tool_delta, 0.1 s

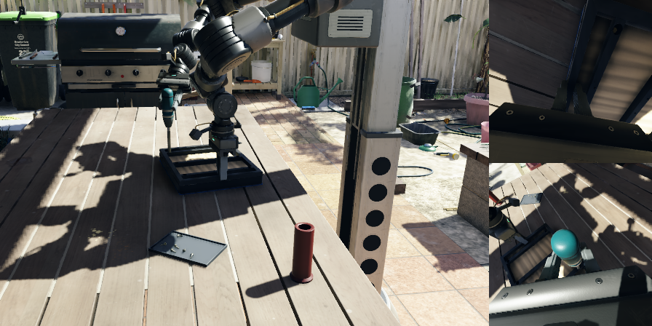R -239 346 1475, -17 63 -76, -98 0 21, 36. L -58 498 1273, 0 100 0, -35 0 94, 13. Base. Camera 543, 1 34 94, 100 -2 0

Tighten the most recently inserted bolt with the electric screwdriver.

R495500503500500500464 L500500498500500500487 B500500500
